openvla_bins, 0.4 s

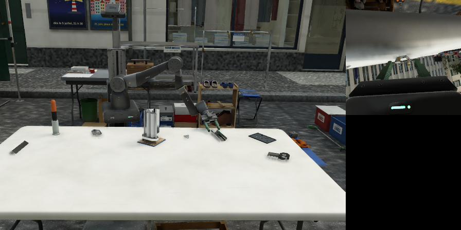R 274 93 2104, 29 68 -67, 95 -15 26, 62. Base. Camera 1518, 2 -95 -31

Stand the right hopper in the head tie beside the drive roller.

129 131 127 128 128 128 52 128 128 128
